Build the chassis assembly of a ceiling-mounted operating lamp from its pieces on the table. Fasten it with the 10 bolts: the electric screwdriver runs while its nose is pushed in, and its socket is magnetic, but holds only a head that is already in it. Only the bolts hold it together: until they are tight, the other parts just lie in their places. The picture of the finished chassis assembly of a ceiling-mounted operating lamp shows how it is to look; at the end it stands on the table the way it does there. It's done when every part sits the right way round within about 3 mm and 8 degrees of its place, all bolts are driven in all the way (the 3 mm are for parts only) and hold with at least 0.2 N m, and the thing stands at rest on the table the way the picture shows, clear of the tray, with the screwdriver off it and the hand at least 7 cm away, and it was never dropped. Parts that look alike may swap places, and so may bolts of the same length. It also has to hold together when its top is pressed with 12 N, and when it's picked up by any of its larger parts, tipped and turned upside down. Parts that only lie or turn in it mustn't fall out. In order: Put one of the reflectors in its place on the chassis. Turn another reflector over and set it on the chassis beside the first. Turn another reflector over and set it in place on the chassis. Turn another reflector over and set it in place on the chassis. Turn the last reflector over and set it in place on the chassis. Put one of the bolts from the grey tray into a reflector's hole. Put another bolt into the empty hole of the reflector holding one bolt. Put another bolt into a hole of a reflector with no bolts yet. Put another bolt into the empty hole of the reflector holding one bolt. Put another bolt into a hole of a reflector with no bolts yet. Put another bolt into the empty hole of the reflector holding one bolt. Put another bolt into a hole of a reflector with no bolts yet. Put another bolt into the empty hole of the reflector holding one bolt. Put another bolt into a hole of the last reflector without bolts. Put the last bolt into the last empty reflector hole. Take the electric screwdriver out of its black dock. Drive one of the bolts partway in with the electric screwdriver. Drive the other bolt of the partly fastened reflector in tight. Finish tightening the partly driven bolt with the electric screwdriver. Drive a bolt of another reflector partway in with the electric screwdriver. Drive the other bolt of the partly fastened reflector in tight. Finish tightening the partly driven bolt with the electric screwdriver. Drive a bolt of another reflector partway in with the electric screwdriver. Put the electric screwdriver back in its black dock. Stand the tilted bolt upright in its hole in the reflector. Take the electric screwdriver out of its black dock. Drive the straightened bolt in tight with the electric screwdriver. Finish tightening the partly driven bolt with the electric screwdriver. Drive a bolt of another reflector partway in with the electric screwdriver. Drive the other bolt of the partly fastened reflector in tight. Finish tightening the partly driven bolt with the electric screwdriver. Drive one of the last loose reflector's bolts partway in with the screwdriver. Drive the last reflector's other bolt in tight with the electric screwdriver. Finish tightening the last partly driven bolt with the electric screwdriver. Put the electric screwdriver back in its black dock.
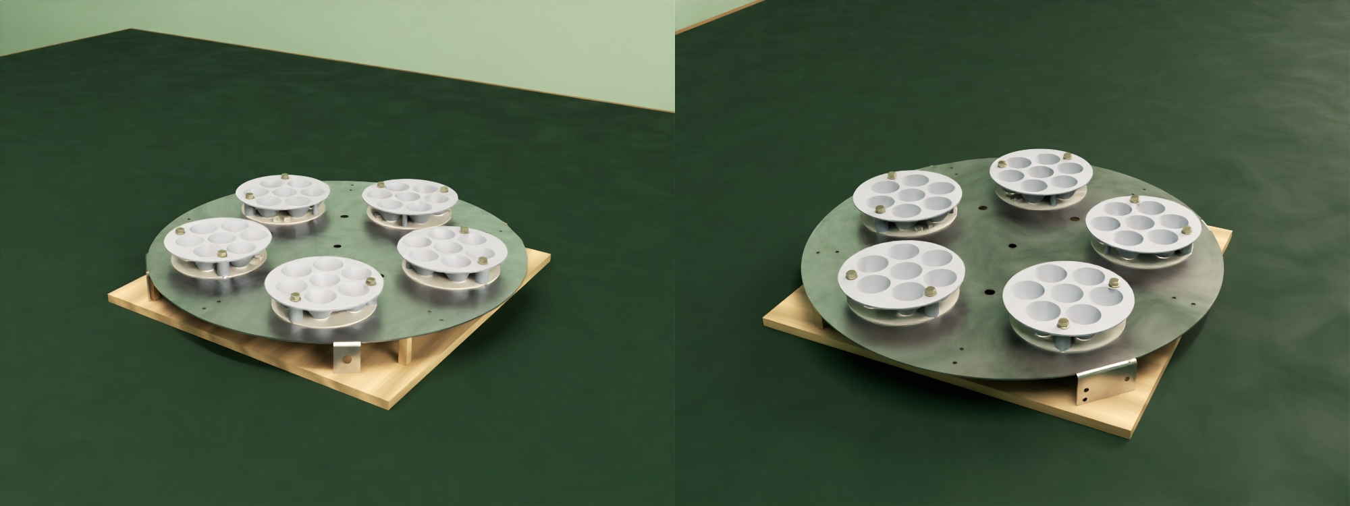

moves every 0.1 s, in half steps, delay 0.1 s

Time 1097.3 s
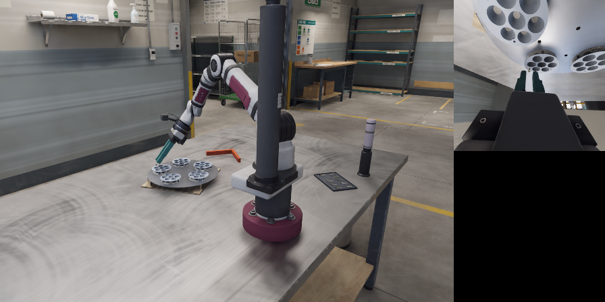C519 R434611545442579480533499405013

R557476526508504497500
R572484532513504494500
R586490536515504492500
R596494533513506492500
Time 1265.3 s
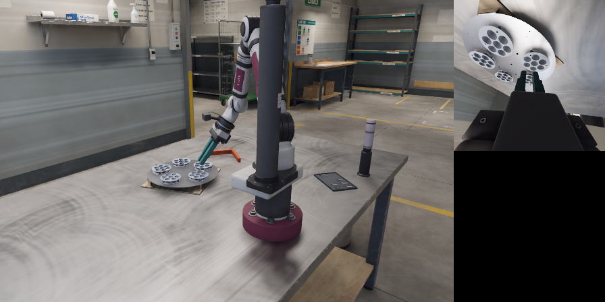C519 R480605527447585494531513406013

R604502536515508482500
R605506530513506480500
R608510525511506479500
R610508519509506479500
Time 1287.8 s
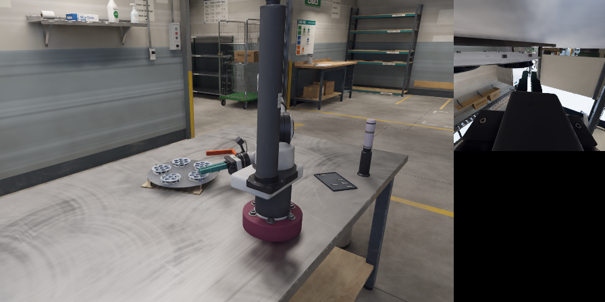C519 R478610516407512465534493406006

hold
hold
hold
hold
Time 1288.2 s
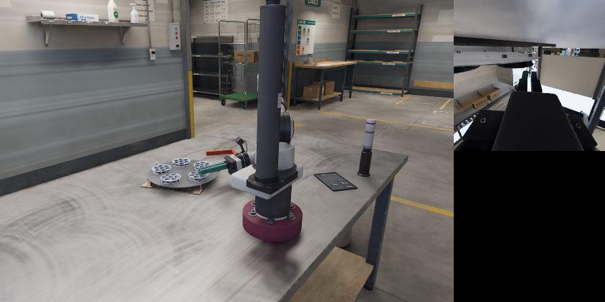C519 R478610516407512465534493406006

hold
hold
hold
hold
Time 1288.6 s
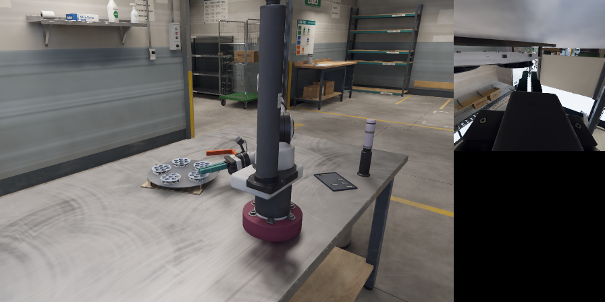C519 R478610516407512465534493406006

hold
hold
hold
hold
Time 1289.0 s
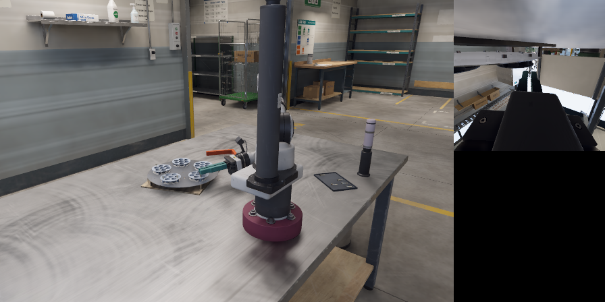C519 R478610516407512465534493406006

hold
hold
hold
hold
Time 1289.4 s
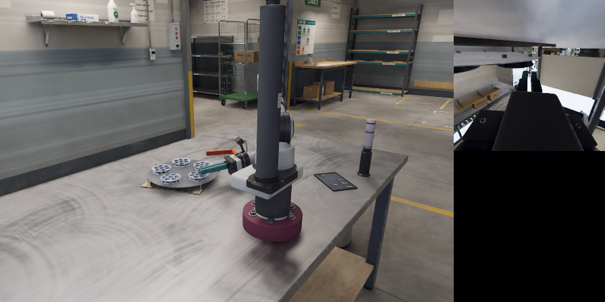C519 R478610516407512465534493406006

hold
hold
hold
R500502500
R500506500
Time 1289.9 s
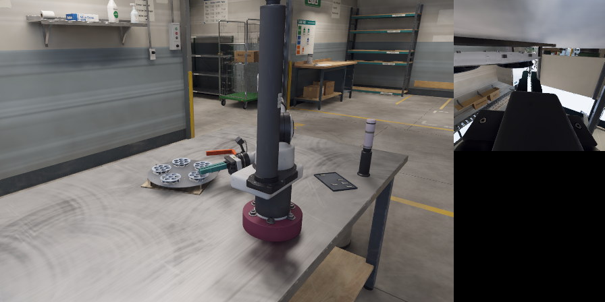C519 R478610516407512465534493406006

R500508500
R500506500
R500506500502500498514
R500504500502500498507
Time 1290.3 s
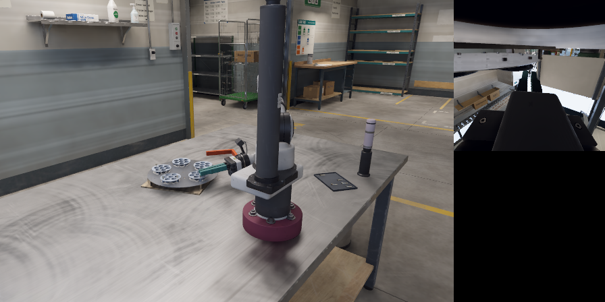C519 R478612516407512465535493406006

R500500500500500500500
hold
hold
hold
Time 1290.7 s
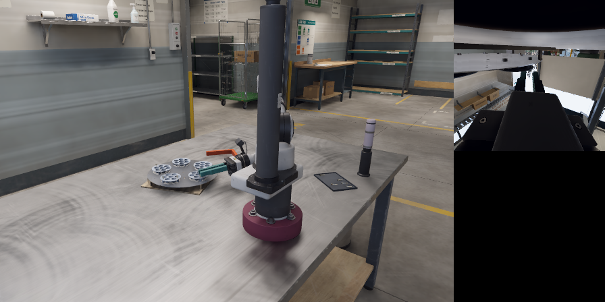C519 R478612516407512465535493406013

hold
hold
hold
hold
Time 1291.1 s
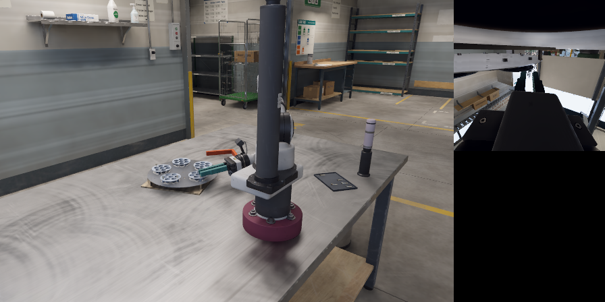C519 R478612516407512465535493406013

hold
hold
hold
hold
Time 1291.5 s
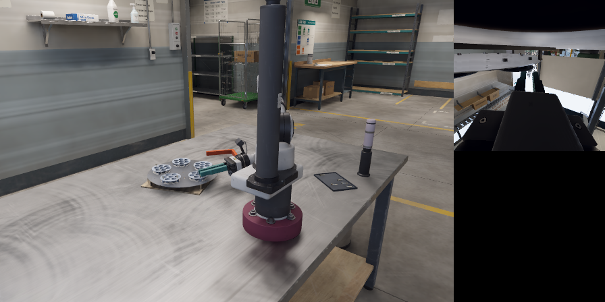C519 R478612516407512465535493406013

hold
hold
hold
hold
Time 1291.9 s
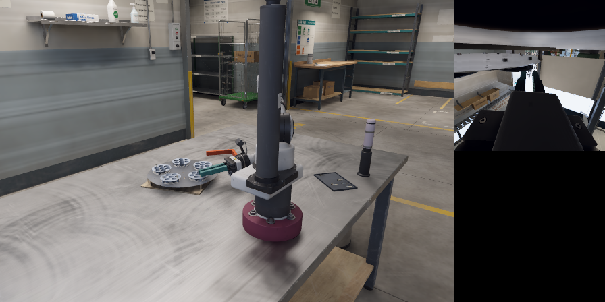C519 R478612516407512465535493406013

hold
hold
hold
hold
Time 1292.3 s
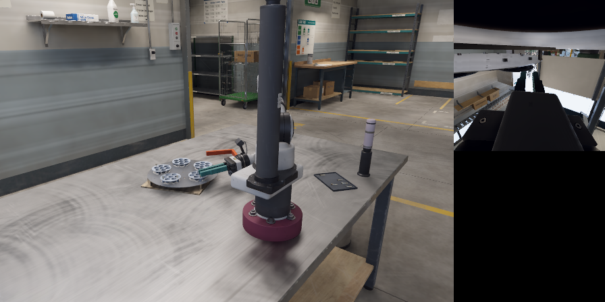C519 R478612516407512465535493406013

hold
hold
hold
hold
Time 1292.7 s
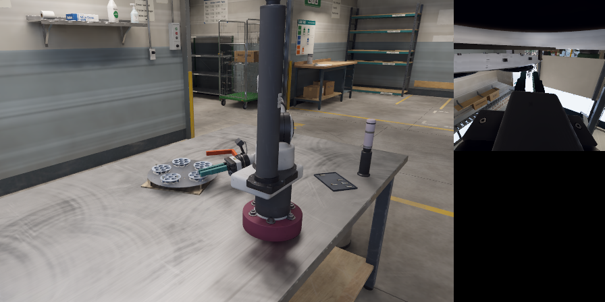C519 R478612516407512465535493406013

hold
hold
hold
hold
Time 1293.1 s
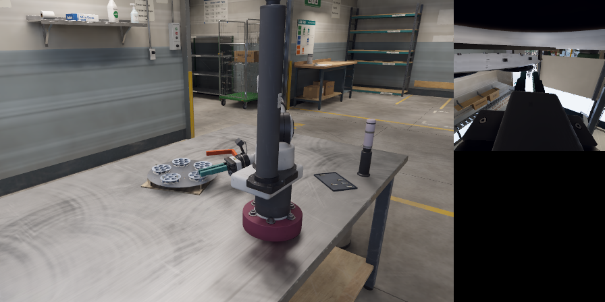C519 R478612516407512465535493406013

hold
hold
hold
hold
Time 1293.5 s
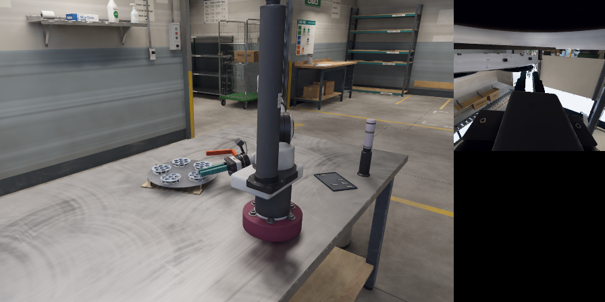C519 R478612516407512465535493406013

hold
hold
hold
hold
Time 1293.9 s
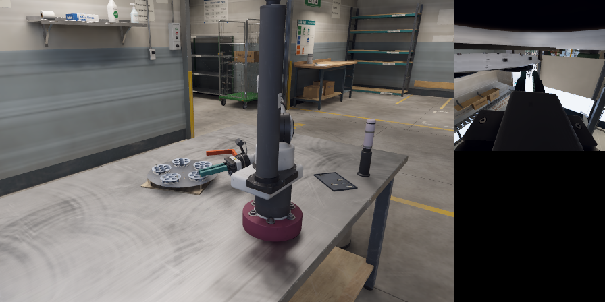C519 R478612516407512465535493406013

hold
hold
hold
hold
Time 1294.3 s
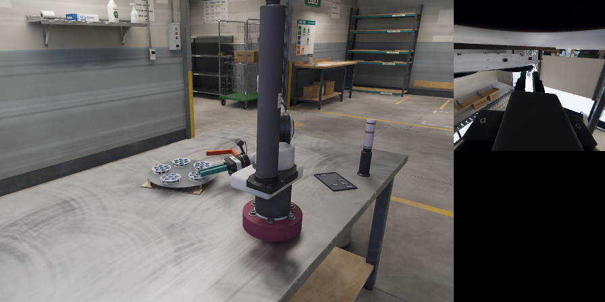C519 R478612516407512465535493406013

hold
hold
hold
hold
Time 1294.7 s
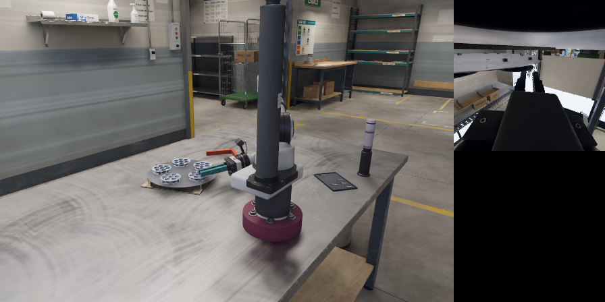C519 R478612516407512465535493406013

hold
hold
hold
hold
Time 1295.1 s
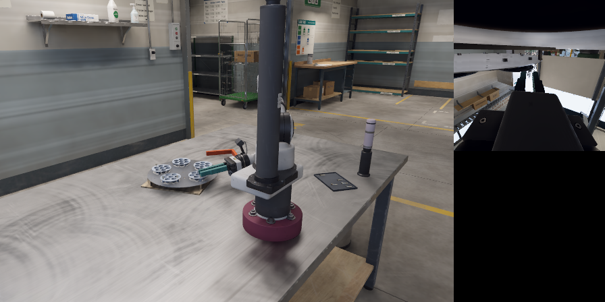C519 R478612516407512465535493406013

hold
hold
hold
hold
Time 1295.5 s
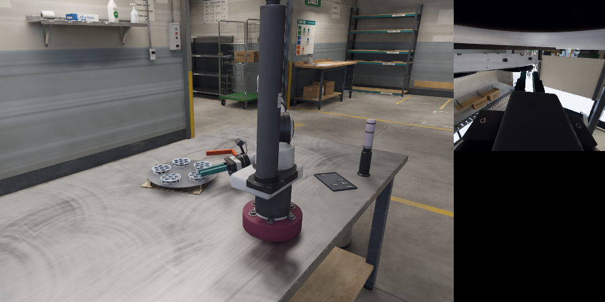C519 R478612516407512465535493406013

hold
hold
hold
hold
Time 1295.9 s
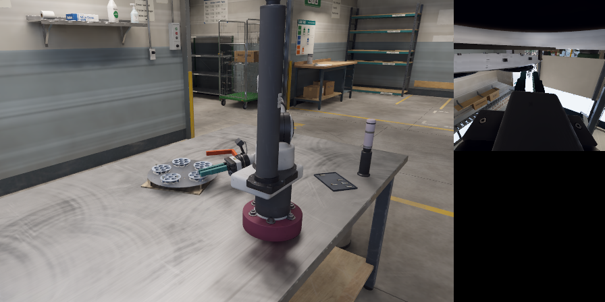C519 R478612516407512465535493406013

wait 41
R500498500
R500492500
R504484501502500498500
R510476503505502497500
R527472512511508493500
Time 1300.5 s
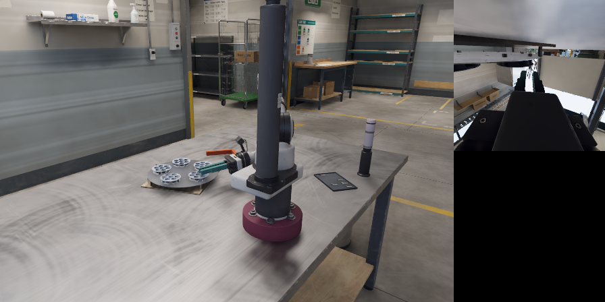C519 R478609516407514465534494406013

R546472520518514486500
R567480529527520479500
R586490536534524472500
R600498538535524466500
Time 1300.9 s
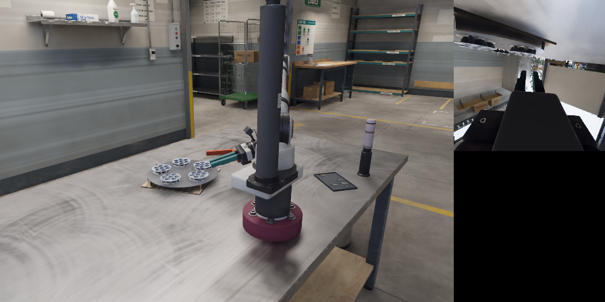C519 R490604522406529481522506403013

R604504534533524464500
R605508530529522462500
R607510527526518459500
R610510519520516456500
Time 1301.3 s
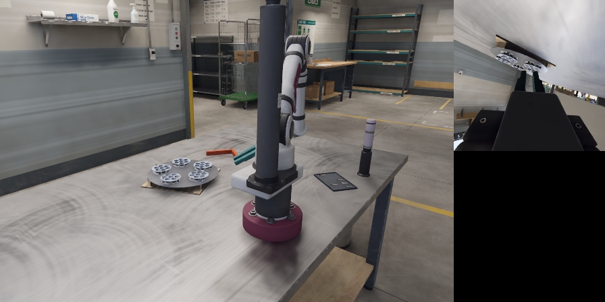C519 R512605529416554507509526404013

R615510514516516454500
R616510510512514455500
R617510504506512454500
R617512498502510454500
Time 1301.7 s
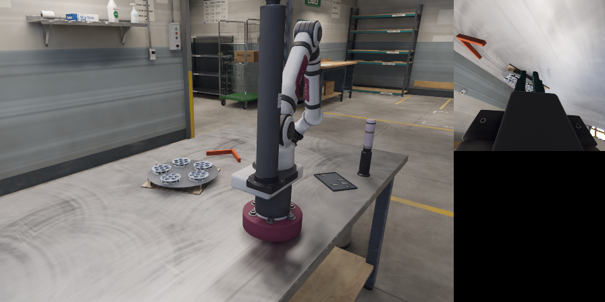C519 R536607531438576522508534406013

R618512494498510455500
R620514490492510456500
R621516484488508458500
R618518480485506462500
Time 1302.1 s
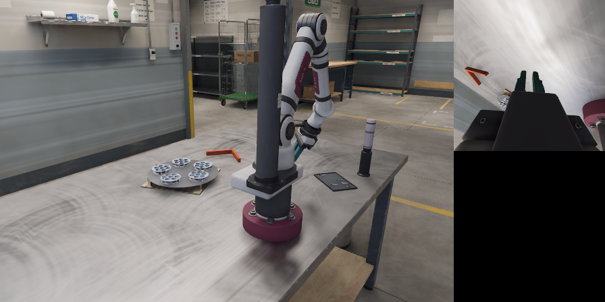C519 R561610530466591524511529405013

R614520477481506463500
R607524472476506467500
R599526469474504470500
R583530471477504477500
